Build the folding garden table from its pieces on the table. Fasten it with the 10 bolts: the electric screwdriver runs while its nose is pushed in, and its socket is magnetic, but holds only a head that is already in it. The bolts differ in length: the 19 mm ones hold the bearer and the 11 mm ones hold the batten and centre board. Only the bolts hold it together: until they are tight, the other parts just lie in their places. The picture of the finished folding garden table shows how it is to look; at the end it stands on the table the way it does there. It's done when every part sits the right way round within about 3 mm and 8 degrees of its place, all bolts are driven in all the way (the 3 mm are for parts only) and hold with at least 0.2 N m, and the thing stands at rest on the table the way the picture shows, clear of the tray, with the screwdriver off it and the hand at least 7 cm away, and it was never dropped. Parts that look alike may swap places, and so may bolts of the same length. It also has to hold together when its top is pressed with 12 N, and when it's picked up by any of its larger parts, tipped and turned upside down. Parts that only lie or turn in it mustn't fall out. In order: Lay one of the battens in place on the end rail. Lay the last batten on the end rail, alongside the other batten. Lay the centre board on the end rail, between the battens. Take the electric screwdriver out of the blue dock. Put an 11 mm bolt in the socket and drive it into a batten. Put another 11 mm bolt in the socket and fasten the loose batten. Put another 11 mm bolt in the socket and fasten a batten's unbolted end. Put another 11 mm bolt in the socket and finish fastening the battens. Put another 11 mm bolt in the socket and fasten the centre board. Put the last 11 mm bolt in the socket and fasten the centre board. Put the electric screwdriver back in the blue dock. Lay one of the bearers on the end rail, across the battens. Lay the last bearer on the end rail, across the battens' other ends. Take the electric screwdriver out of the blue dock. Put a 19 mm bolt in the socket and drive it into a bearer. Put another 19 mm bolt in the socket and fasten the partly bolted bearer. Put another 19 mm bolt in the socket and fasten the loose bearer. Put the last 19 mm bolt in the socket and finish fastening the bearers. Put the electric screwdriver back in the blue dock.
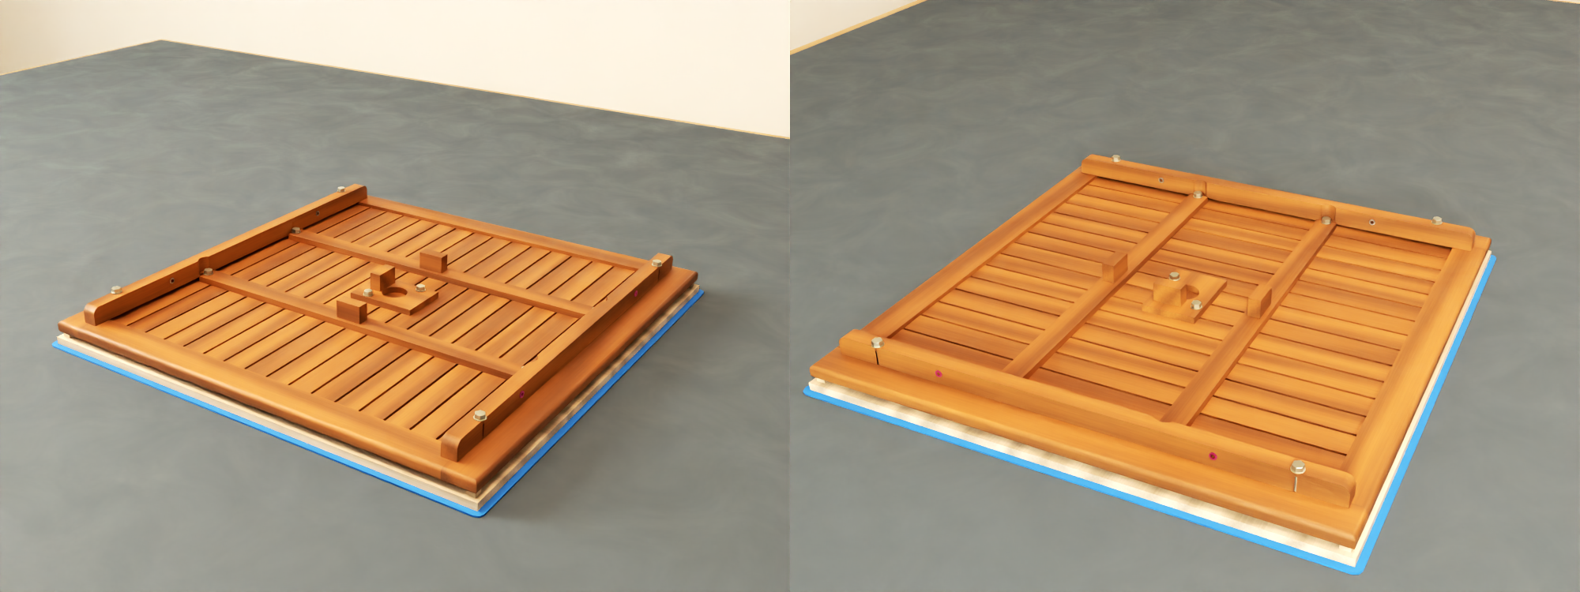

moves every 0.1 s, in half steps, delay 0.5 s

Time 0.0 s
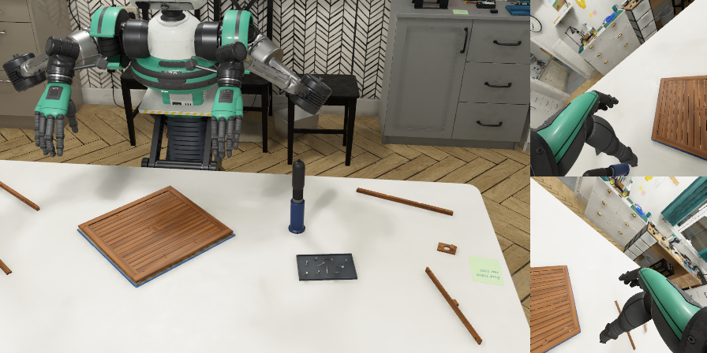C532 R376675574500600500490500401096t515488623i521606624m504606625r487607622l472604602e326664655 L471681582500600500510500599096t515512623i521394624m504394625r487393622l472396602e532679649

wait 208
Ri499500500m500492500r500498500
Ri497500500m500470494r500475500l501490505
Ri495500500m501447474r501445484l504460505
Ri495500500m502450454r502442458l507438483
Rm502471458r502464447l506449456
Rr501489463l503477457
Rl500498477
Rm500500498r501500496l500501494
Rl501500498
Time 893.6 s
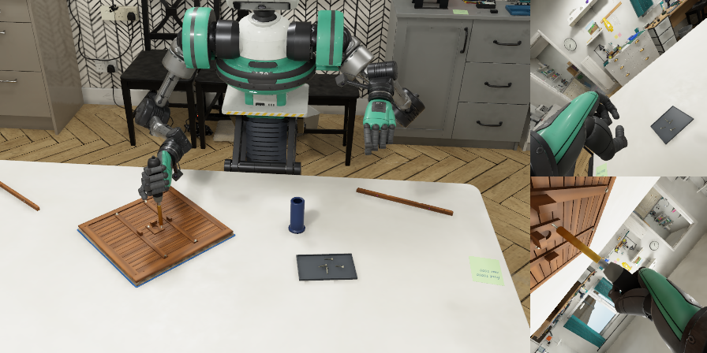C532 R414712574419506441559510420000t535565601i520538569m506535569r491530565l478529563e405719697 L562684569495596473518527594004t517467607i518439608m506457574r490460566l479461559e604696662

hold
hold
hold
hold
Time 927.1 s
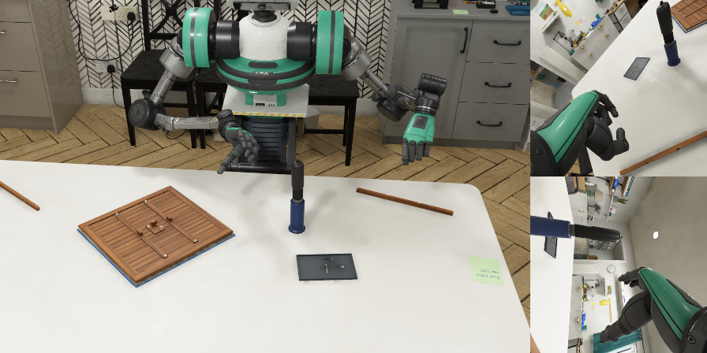C532 R477705593471532410574448458096t515488623i521604625m504606625r488606622l472604602e402716692 L599713607499600498543502590012t517472606i517434608m506457574r490460566l479461559e605710698

R423460472514520471500 L518570516
R420462479518516469500 L509552508e483510508
R420466484519514467500 L502536504
R421470489521512468500 L499518502
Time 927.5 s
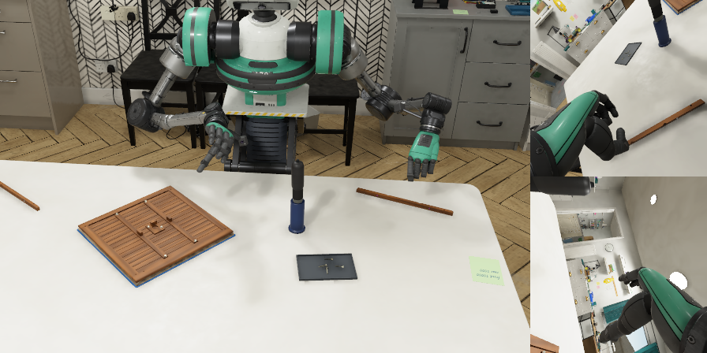C532 R461697583463544418553437443096t515488623i521604625m504606625r488606622l472604602e402715688 L606731615499600499544501590012t517472606i517434608m506457574r490460566l479461559e598714709

R421474494521510468500e471472493
R421476504524508470500
R423482512526506471500
R427486522529502474500
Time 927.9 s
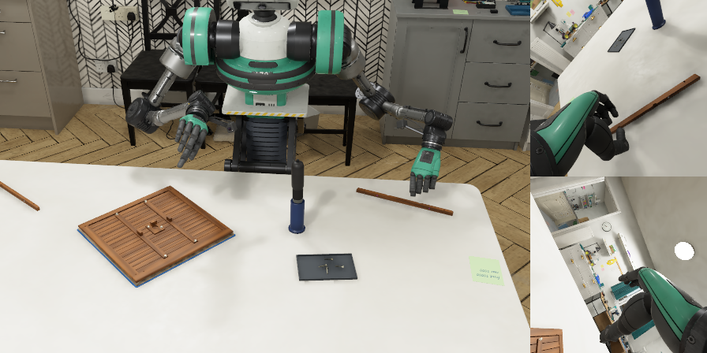C532 R446690577463560429530435430096t515488623i521604625m504606625r488606622l472604602e401713684 L610746619500600500544500590012t517472606i517434608m506457574r490460566l479461559e593717714

R429492525531500475500
R432492525532498476500
R434494524530498476500
R445494522526500479500
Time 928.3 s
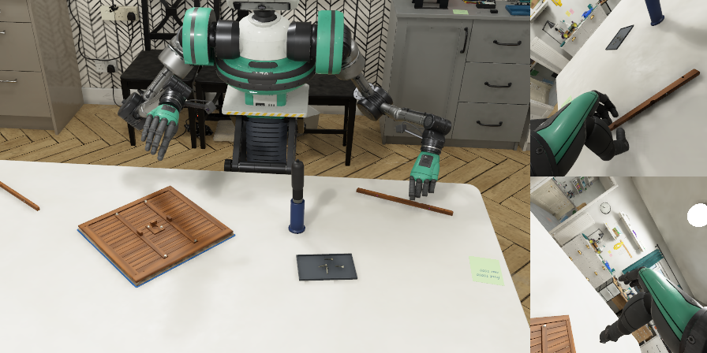C532 R430686576474577441511442419096t515488623i521604625m504607625r488606622l472604602e396707682 L610749619500600500544500590012t517472606i517434608m506457574r490460566l479461559e592717714

R459496516519500486500
R477496509512500493500
hold
R499500502501500498500
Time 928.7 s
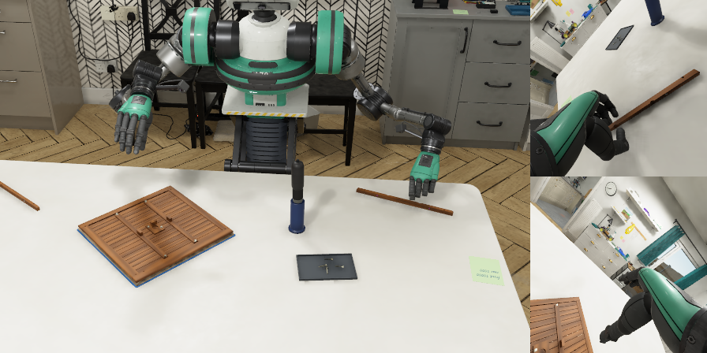C532 R416685581489590459502459409096t515488623i521604625m504607625r488606622l472604602e390702683 L610749619500600500544500590012t517472606i517434608m506457574r490460566l479461559e592717714

R500500500
hold
hold
hold
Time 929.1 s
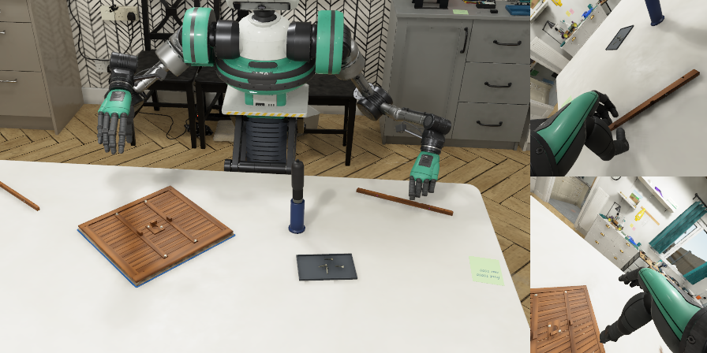C532 R408684585499596472498472404096t515488623i521604625m504607625r488606622l472604602e387698684 L610749619500600500544500590012t517472606i517434608m506457574r490460566l479461559e592717714

hold
hold
hold
hold
hold
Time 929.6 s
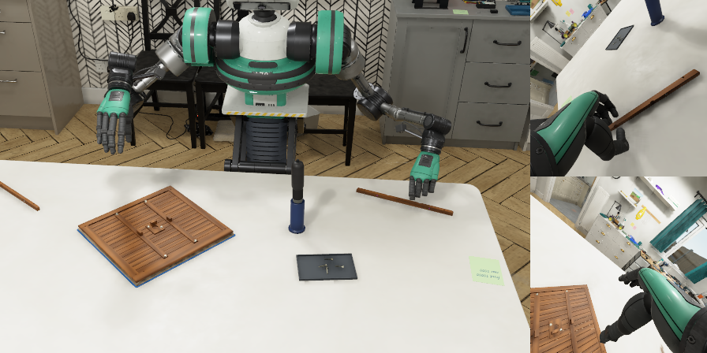C532 R408684585500596472498472404096t515488623i521604625m504607625r488606622l472604602e387698684 L610749619500600500544500590012t517472606i517434608m506457574r490460566l479461559e592717714

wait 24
L496502500
L488504500
L478508500
L470510502499500502500
L471514500
L477516499
L486518500
L494520501
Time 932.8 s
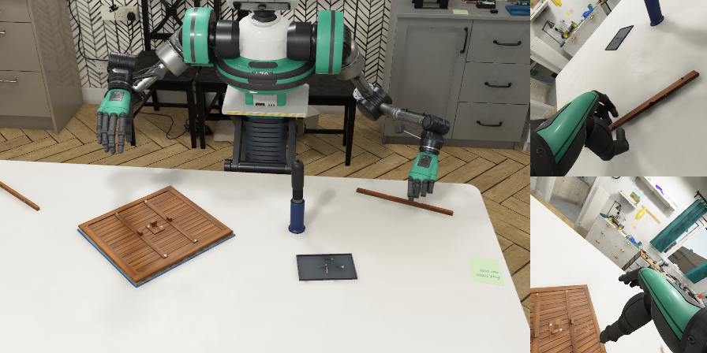C532 R408684585500596472498472404096t515488623i521604625m504607625r488606622l472604602e387698684 L609749619500600500544500590012t517472606i517434608m506457574r490460566l479461559e592717715

L499516502
L500512500
hold
hold
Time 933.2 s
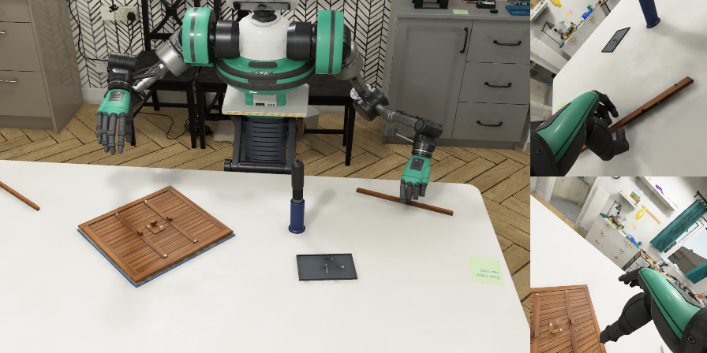C532 R408684585500596472498472404096t515488623i521604625m504607625r488606622l472604602e387698684 L603752619499600500544501590012t517472606i517434608m506457574r490460566l479461559e589719716

Lt500498500i500502500
Lt500495500i500505500
hold
Li500505500
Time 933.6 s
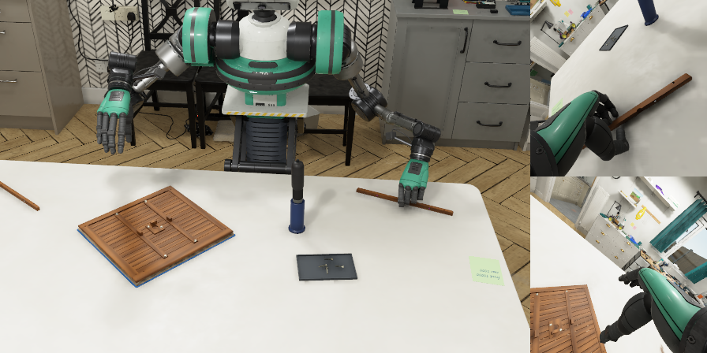C532 R408684585500596472498472404096t515488623i521604625m504607625r488606622l472604602e387698684 L603755619499600500544501590012t517472606i517434608m506457574r490460566l479461559e588719717

Li501505500
Lt500499500i501505500
Lt500498500i501505500
Lt500497500i500505500
Lt500498500i500501500
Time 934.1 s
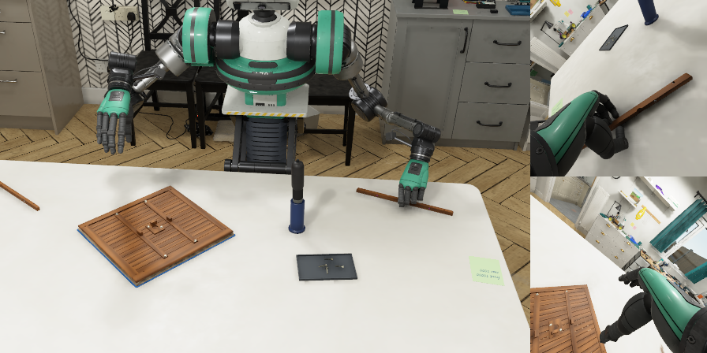C532 R408684585500596472498472404096t515488623i521604625m504607625r488606622l472604602e387698684 L603755619499600499544501590007t517469606i518437608m506457574r490460566l479461559e588719717

Lt500499498i500502498m500500499
Lt501497497i501504496m500500497r500500498l500500498
Lt501496497i501506496r500500497
Lt501495498i501506498m500500497l501500497
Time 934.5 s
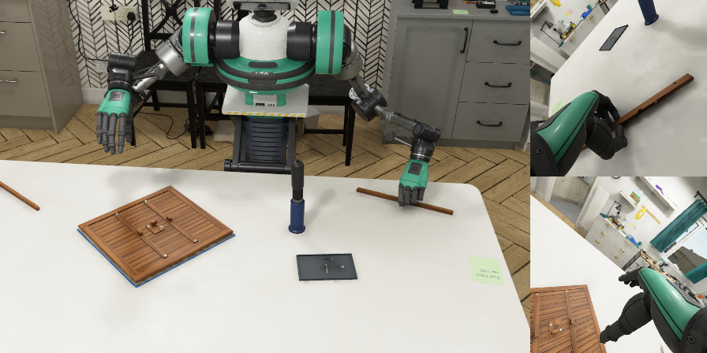C532 R408684585500596472498472404096t515488623i521604625m504607625r488606622l472604602e387698684 L603755619499600499544501590001t517466607i519443608m506457574r490460566l479461559e588719717

Lm500500497r500500497
Lm500500497r500500497l501500497
Li501505497m500500497
Lm500500497r500500497l500500498
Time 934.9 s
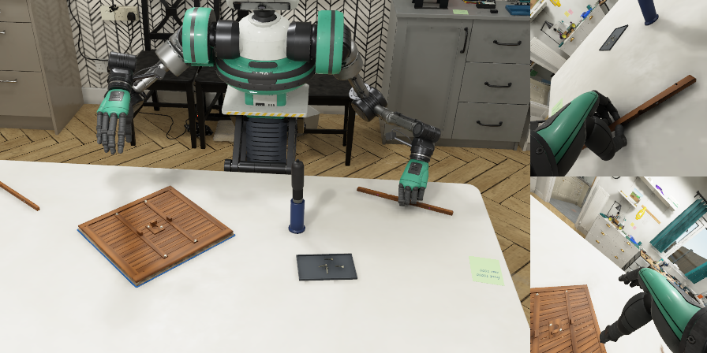C532 R408684585500596472498472404096t515488623i521604625m504607625r488606622l472604602e387698684 L603755619499600499544501590000t517466606i519444608m507457574r490460566l479461559e588719717

Lm500500497l500500498
L500494500m500500497r499499497
L500486500m500500497l500499498
L500470500m500499498
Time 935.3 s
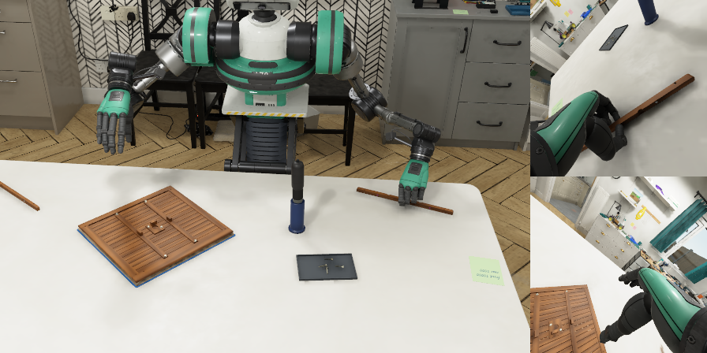C532 R408684585500596472498472404096t515488623i521604625m504607625r488606622l472604602e387698684 L603755619499600499544501590000t518465606i519445608m507457570r491460562l480461556e588719717

L497452498r500499499l500499499
L490436489497496501500m500499499l500499499
L481428478497492501500r500498499
L471422467496490502500l500499499
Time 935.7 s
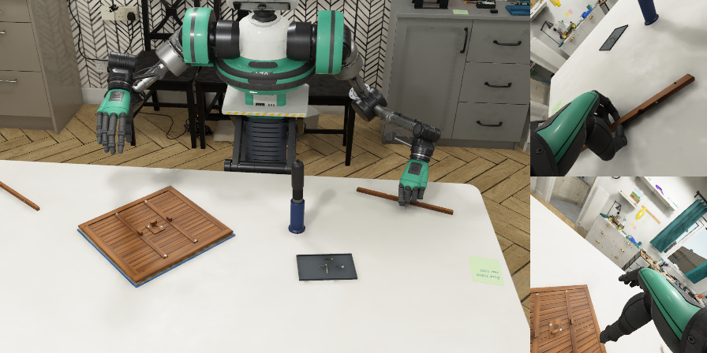C532 R408684585500596472498472404096t515488623i521604625m504607625r488606622l472604602e387698684 L603755619499600499544501590000t518465606i519445608m507456565r491460558l479461553e588719717

L463418457496488502500t500495498e513502454
L459416450496486502500
L457418448494486501500
L459418450494486501500
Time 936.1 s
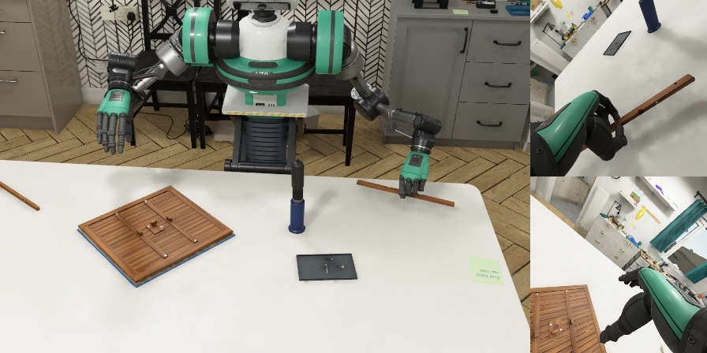C532 R408684585500596472498472404096t515488623i521604625m504607625r488606622l472604602e387698684 L602746618499600499543501590000t518465606i519445608m507455563r490459557l479459552e590718716

L457418448494488501500
L455418445496488502500
L452424442496488502500
L448430437496490502500
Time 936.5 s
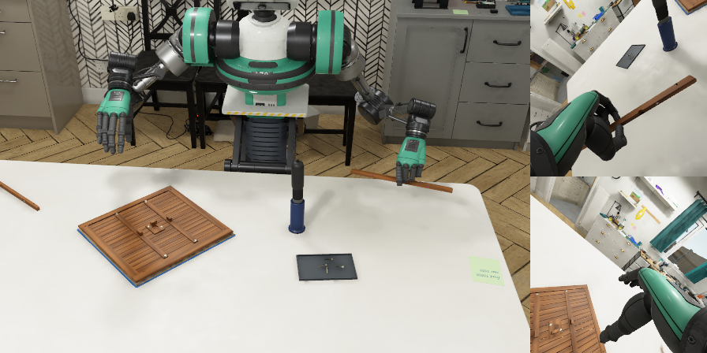C532 R408684585500596472498472404096t515488623i521604625m504607625r488606622l472604602e387698684 L596732611499600496536504593000t517465606i519445608m507455563r490458556l478458551e593718707

L445432434494492501500e505472408
L443434430494492501500
L440438428496494502500
L438444427497496501500
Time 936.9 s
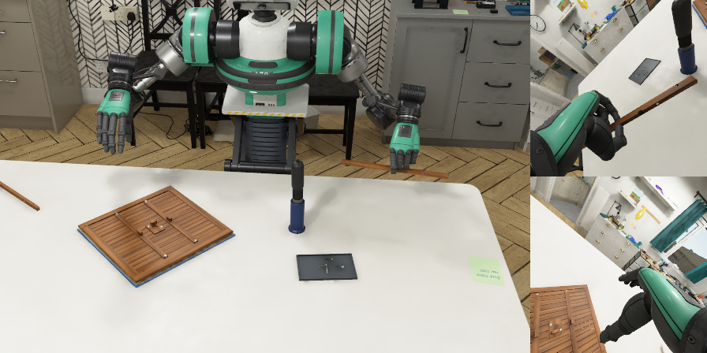C532 R408684585500596472498472404096t515488623i521604625m504607625r488606622l472604602e387698684 L587714599498600493526507596000t517465606i519445608m507455563r490458556l478458551e598716694

L441448429497496501500
L449456439
L462470456
L476482475
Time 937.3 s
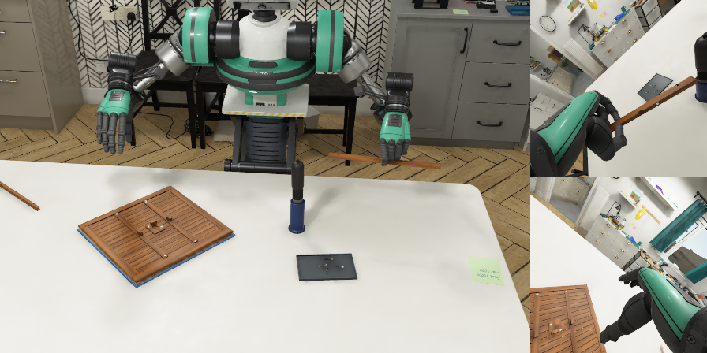C532 R408684585500596472498472404096t515488623i521604625m504607625r488606622l472604602e387698684 L576700586498599490520510597000t517465606i519445608m507455563r490458556l478458551e600709675

L490492489
hold
hold
hold
